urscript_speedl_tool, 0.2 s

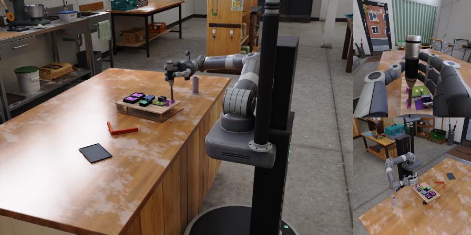R -35 537 1844, -63 -1 -78, -78 3 63, 27, tips 0 -27 175, 30 24 178, 0 24 178, -30 24 177. Base. Camera 751, -1 39 92, 100 2 0

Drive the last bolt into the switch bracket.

speedl(in_tool([0.003, 0.000, -0.001, 0.00, 0.00, 0.00]), a=5)
rq_move(233)
set_thumb([0.000, 0.000, 0.000])
set_index([0.000, 0.000, 0.000])
set_middle([0.000, 0.000, 0.000])
set_ring([0.000, 0.000, 0.000])
set_base([0.000, 0.000, 0.00])
